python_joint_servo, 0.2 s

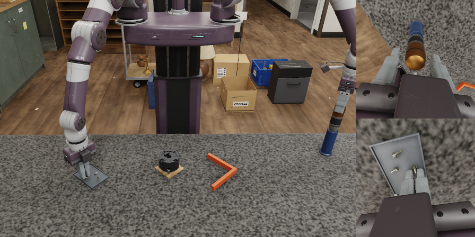R joints 21 85 31 37 0 26 -67, 467 -348 22, 0 0 -100, 72 -69 0, 7. L joints 54 63 11 71 0 35 0, 345 583 217, -1 -1 -100, 81 -59 0, 56. Torso joints 899. Base. Camera 1277 -32 748, -85 2 -53, 2 100 0
right.servo_j([0.373, 1.486, 0.545, 0.653, -0.008, 0.456, -1.176])
right.gripper.move(0.007)
left.servo_j([0.946, 1.102, 0.194, 1.234, -0.001, 0.616, -0.005])
left.gripper.move(0.056)
torso.move(0.899)
base.move(0.000, 0.000, 0.000)

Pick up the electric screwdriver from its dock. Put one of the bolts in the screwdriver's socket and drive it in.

right.servo_j([0.372, 1.513, 0.534, 0.636, -0.008, 0.456, -1.175])
right.gripper.move(0.009)
left.servo_j([0.946, 1.175, 0.201, 1.184, -0.002, 0.581, -0.004])
